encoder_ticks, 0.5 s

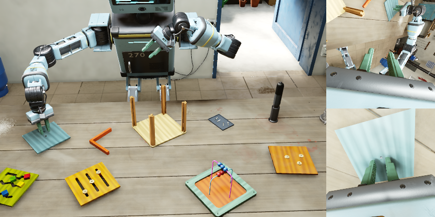R joints 112 56 -88 67 -93 83 -30, 584 -485 52, 0 0 -100, 66 -75 0, 24. L joints 124 34 -58 105 117 -77 72, 447 27 384, -6 -73 -68, -6 -68 73, 34. Torso joints 358. Base. Camera 1861 81 1049, -82 1 -57, 2 100 -2
3317,2690,1050,2813,993,2996,1701,24,3455,2440,1384,3238,3383,1173,2868,34,358,0,0,2048

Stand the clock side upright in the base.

3295,2678,1049,2790,991,2973,1691,24,3455,2440,1384,3238,3383,1173,2868,34,358,0,0,2048
